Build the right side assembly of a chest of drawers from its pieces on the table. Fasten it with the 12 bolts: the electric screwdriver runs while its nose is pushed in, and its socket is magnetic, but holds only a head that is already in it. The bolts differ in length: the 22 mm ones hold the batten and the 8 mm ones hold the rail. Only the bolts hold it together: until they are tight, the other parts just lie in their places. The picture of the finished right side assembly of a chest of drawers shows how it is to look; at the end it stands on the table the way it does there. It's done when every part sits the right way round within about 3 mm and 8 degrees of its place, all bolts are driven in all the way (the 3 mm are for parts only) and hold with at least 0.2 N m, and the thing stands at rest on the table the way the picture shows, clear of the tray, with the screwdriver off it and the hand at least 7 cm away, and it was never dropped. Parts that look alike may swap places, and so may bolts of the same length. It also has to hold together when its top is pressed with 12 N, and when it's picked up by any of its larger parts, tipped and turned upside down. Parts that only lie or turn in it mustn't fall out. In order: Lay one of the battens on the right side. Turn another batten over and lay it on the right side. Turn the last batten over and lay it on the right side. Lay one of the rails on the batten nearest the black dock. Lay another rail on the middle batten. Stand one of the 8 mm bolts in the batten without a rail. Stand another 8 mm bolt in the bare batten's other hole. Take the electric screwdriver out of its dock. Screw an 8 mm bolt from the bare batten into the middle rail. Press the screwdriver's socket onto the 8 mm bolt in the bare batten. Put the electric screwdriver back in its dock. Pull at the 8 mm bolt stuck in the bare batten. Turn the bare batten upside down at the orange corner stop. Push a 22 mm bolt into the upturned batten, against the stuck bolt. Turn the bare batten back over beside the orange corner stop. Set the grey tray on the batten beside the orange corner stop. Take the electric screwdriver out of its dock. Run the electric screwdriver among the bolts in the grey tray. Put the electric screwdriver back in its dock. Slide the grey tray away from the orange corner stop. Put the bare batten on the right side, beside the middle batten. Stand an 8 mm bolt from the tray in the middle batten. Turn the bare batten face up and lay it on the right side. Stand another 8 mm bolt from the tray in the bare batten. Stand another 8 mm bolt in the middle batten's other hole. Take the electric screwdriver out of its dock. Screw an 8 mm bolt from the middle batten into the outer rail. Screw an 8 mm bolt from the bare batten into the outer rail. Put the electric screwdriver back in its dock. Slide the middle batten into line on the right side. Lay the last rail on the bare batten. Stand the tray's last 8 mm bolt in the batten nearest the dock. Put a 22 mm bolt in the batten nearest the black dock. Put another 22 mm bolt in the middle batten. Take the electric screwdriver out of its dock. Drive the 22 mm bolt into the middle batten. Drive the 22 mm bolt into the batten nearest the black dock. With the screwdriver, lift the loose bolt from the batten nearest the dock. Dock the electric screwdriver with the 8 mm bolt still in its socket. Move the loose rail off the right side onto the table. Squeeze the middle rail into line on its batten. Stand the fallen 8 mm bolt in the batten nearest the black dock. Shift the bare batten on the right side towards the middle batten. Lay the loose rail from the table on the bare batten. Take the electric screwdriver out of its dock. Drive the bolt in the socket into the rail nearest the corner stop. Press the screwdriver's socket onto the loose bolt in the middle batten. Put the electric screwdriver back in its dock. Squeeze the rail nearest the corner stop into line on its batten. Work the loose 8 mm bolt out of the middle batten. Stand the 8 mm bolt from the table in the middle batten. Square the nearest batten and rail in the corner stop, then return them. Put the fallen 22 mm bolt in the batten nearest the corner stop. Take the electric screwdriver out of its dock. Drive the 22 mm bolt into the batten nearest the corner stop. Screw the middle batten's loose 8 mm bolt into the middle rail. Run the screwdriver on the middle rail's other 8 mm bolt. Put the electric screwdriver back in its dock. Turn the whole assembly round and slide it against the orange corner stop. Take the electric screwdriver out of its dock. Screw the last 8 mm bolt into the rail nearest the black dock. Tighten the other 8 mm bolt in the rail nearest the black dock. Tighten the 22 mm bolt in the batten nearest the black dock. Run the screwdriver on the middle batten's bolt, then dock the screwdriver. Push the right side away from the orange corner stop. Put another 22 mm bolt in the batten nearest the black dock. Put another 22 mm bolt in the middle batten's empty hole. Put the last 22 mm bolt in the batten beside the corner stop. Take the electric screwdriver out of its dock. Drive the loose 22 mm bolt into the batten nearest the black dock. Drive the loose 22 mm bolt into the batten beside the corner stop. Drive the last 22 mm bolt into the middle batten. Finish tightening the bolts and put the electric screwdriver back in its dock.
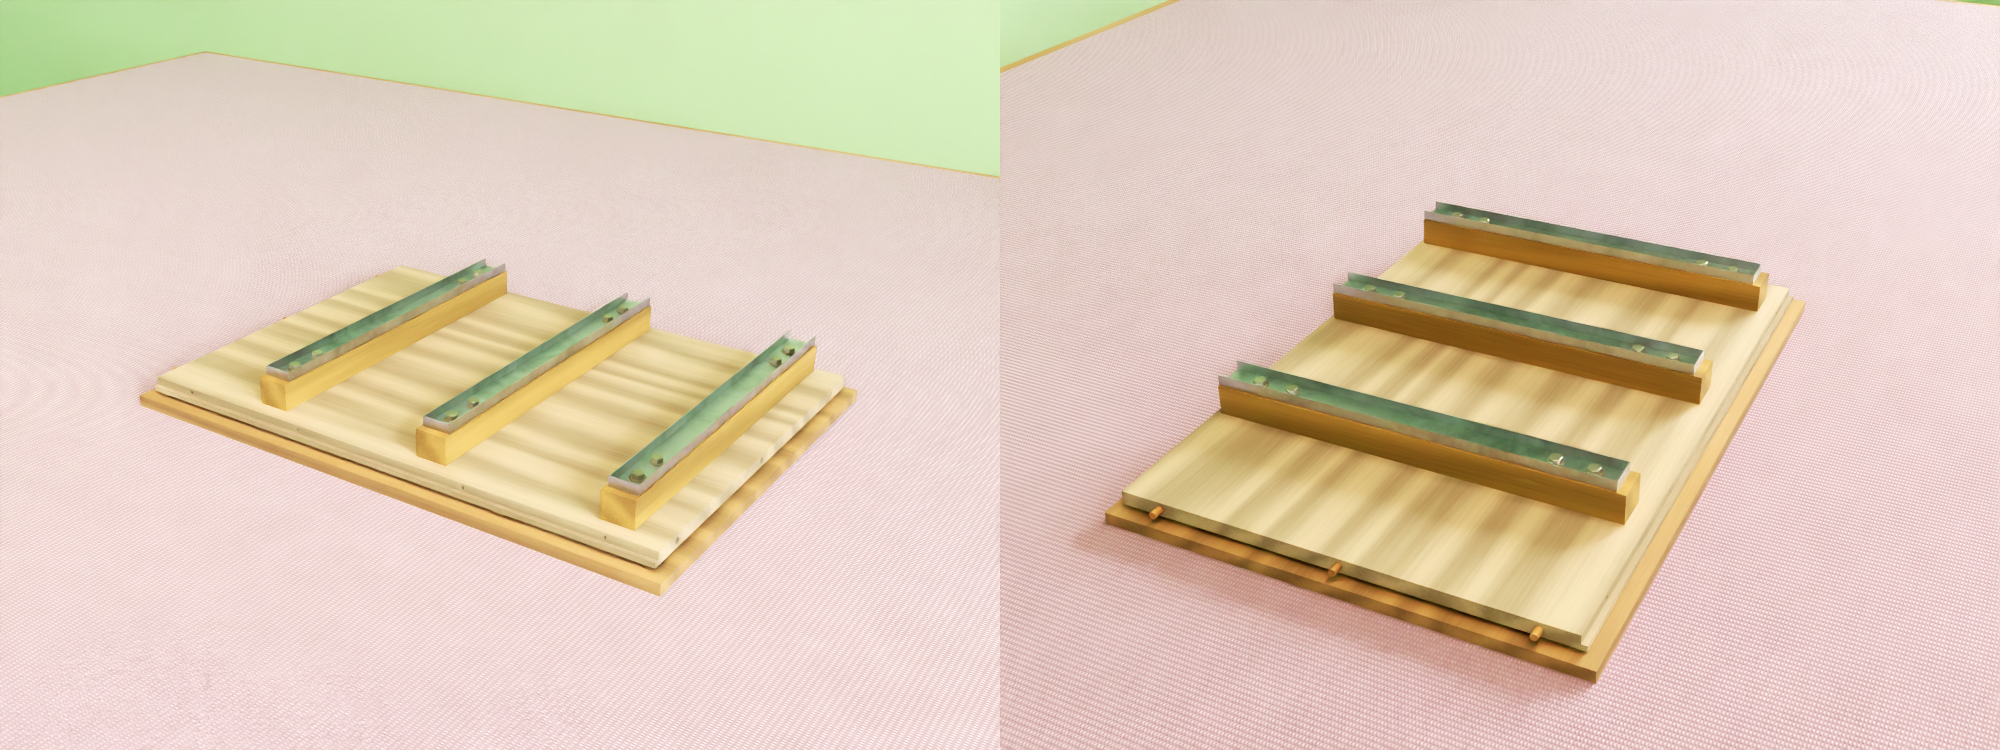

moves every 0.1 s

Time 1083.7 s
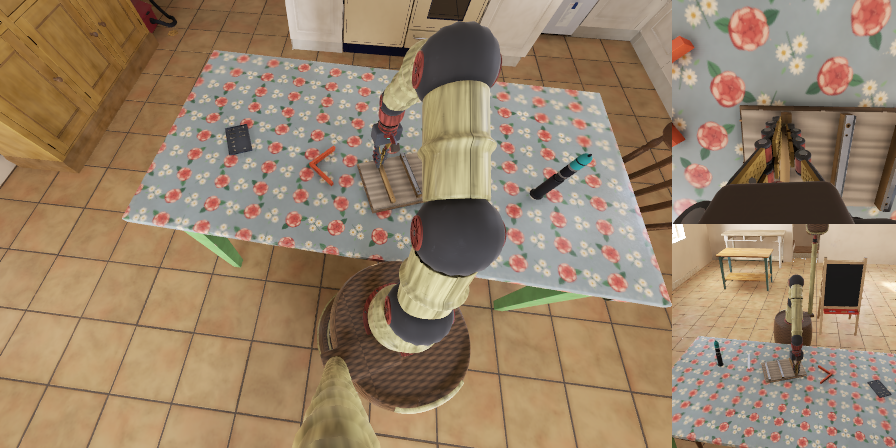C566 R542706408500600501596499529008e542561335

hold
hold
hold
hold
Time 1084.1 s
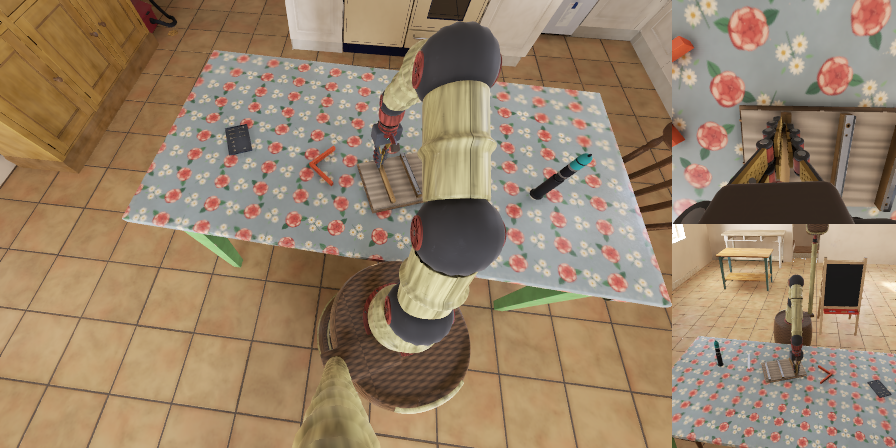C566 R542707408500600501596499529005e542561335

hold
hold
hold
hold
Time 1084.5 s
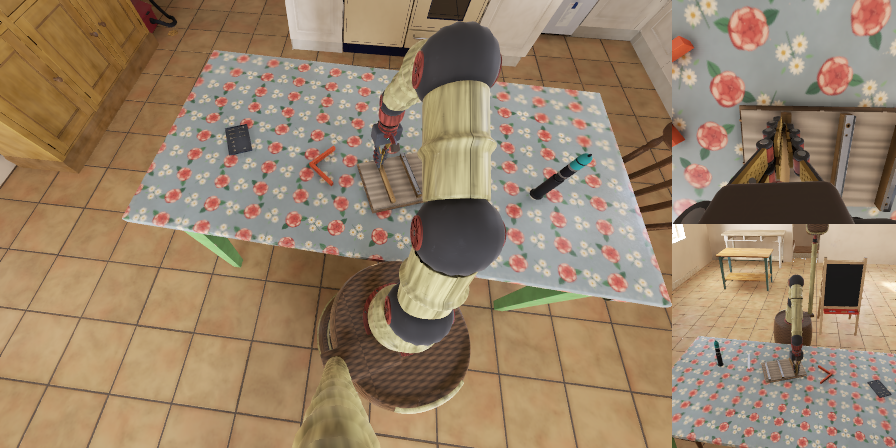C566 R542707408500600501596499529005e542561335

hold
hold
hold
hold
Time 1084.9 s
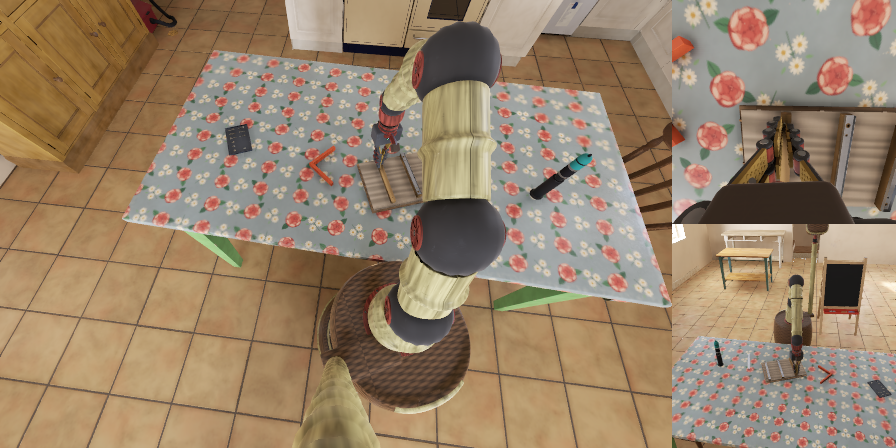C566 R542707408500600501596499529005e542561335

hold
hold
hold
hold
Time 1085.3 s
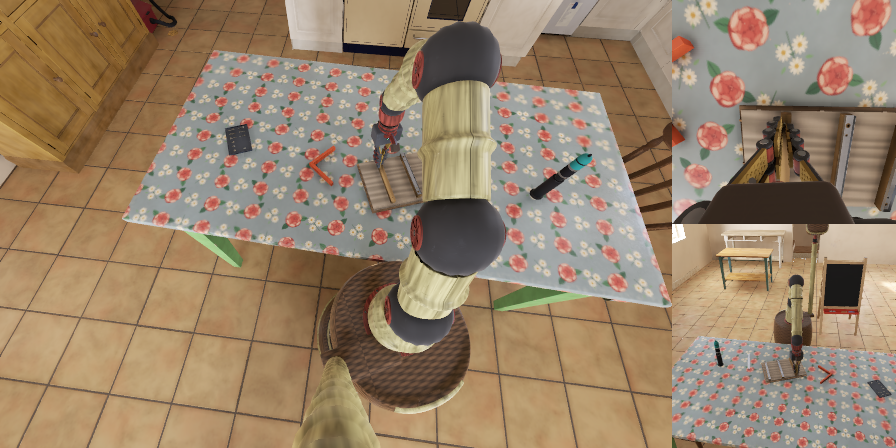C566 R542707408500600501596499529005e542561335

hold
hold
hold
hold
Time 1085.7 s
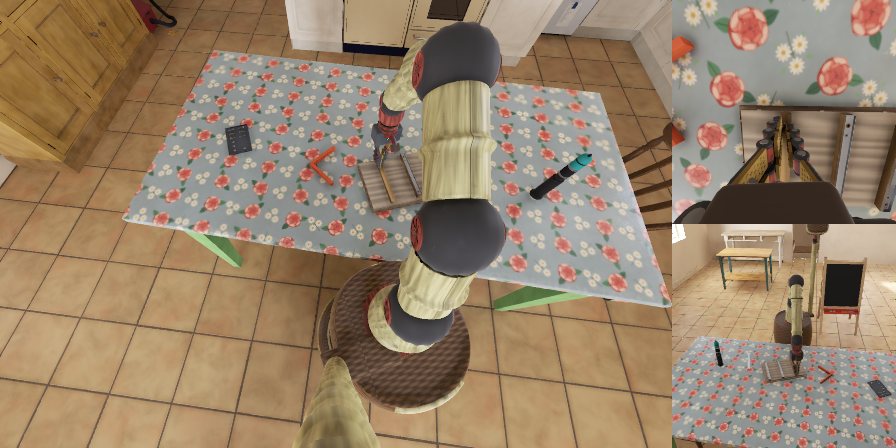C566 R542707408500600501596499529005e542561335

R500498499501500500500
hold
hold
hold
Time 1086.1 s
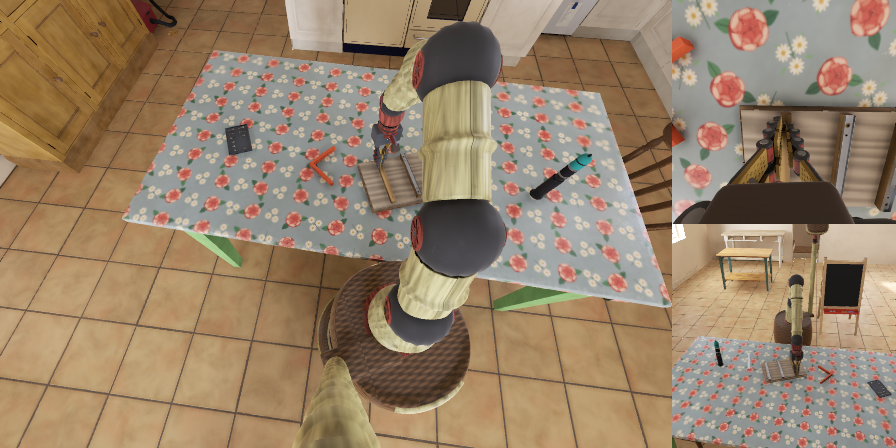C566 R542706408500600501596499529005e542561334

R500499499
hold
hold
hold
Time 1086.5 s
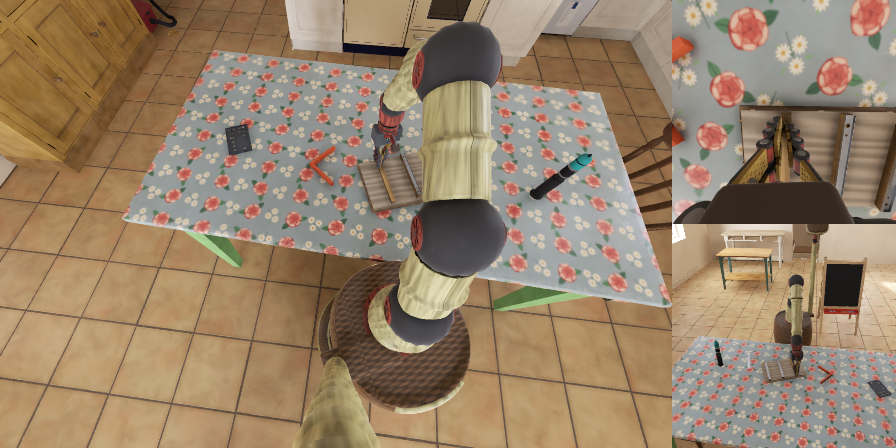C566 R542707408500600501596499529005e542561334

hold
hold
hold
hold
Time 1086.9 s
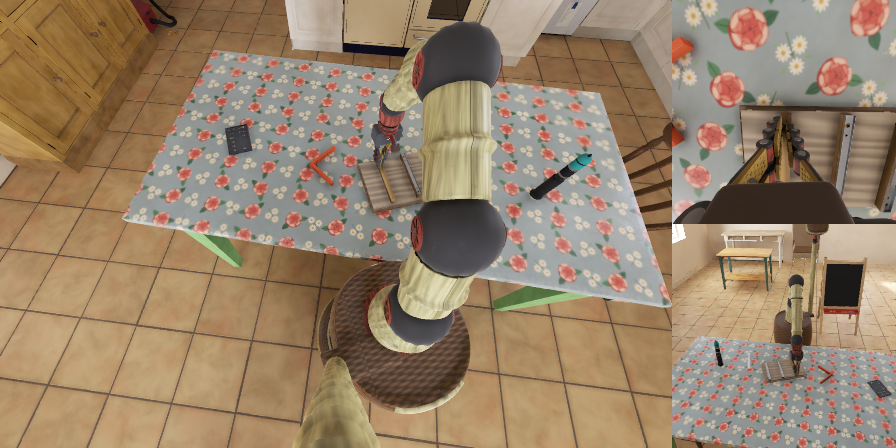C566 R542707408500600502596499529005e542561334

hold
R499498499501500500500
hold
R500499499
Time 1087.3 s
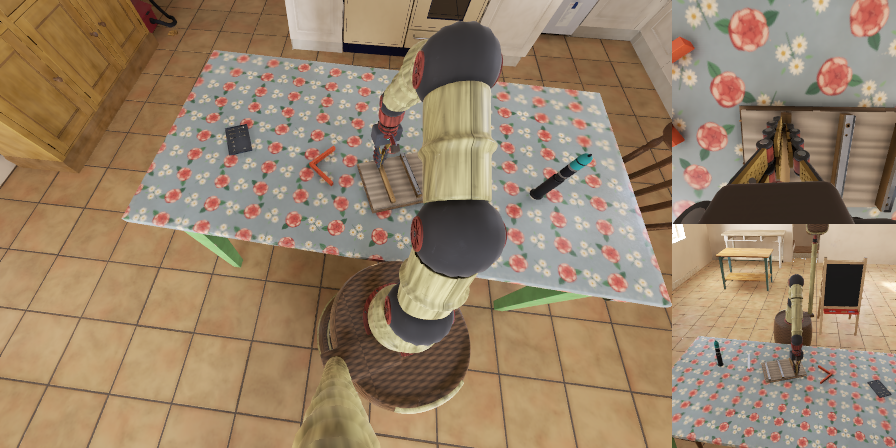C566 R542706408500600502596499529005e542561334

R500499499501500501500
hold
hold
hold
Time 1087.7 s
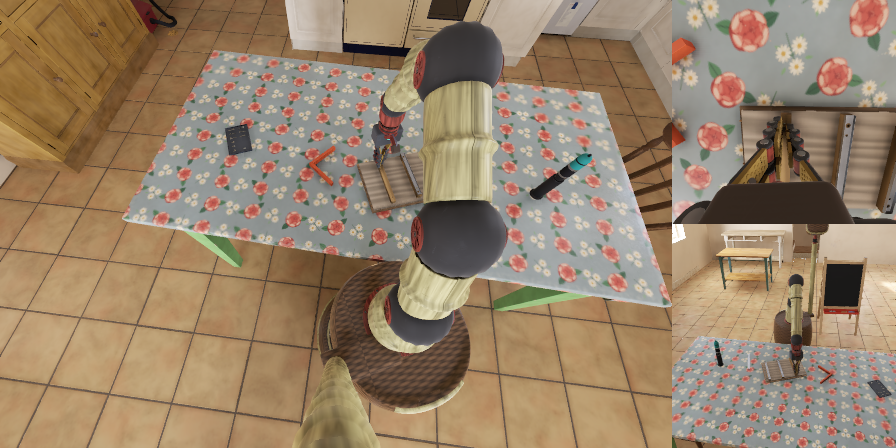C566 R542706408500600503596500529004e542561334

hold
hold
hold
hold
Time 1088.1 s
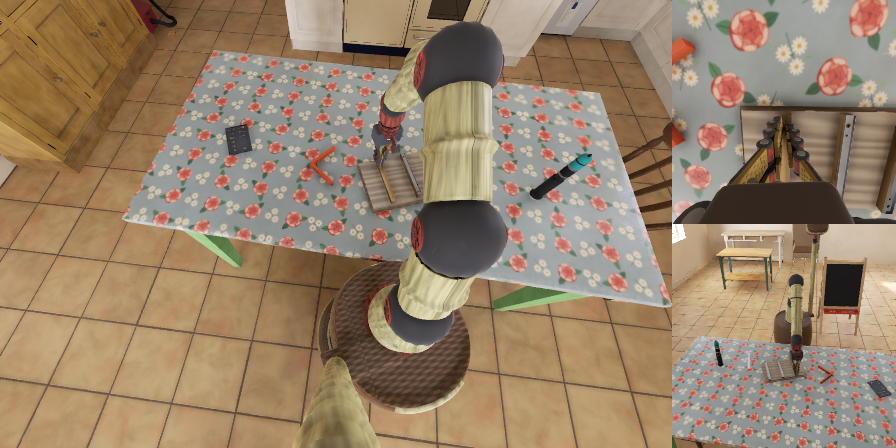C566 R542706408500600503596500529004e542561334

hold
hold
hold
hold
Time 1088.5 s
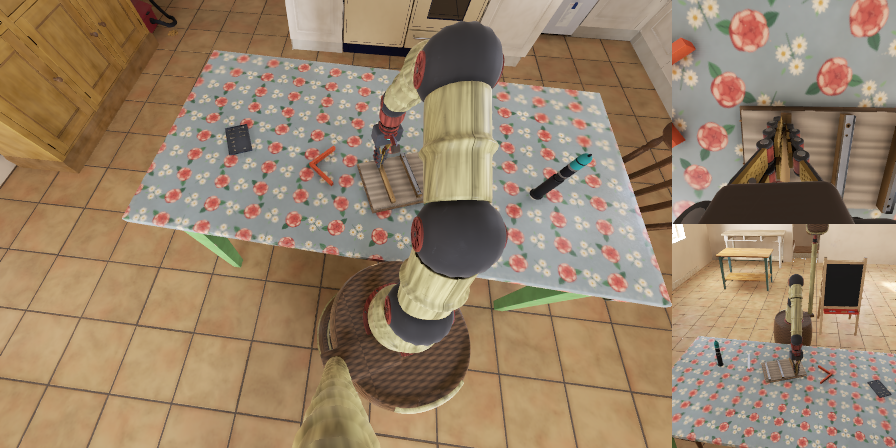C566 R542706408500600503596500529004e542561334

R500499499501500500500
hold
hold
hold
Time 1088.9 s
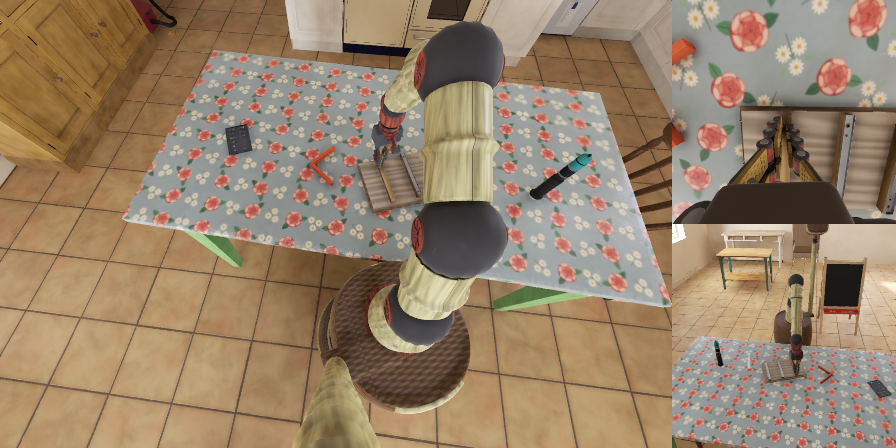C566 R542706408499600504596499529004e542561334

hold
hold
hold
hold
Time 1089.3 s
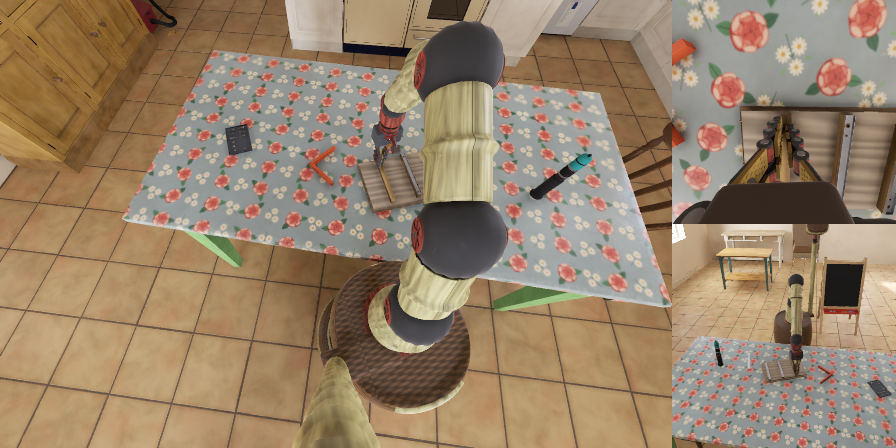C566 R542706408499600504596499529004e542561334

hold
hold
hold
hold
